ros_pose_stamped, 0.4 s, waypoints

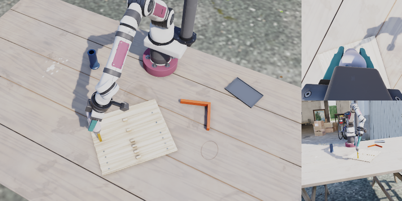R 493 -39 154, 14 -32 -94, -92 -40 0, 36. Camera 862 392 1091, -49 -25 -83, -46 89 0
pose: {position: {x: 0.4933, y: -0.0388, z: 0.1545}, orientation: {x: 0.823, y: -0.541, z: 0.146, w: 0.097}}
gripper: {position: 0.0358}

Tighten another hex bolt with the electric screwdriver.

pose: {position: {x: 0.4933, y: -0.0390, z: 0.1516}, orientation: {x: 0.822, y: -0.542, z: 0.146, w: 0.096}}
gripper: {position: 0.0258}
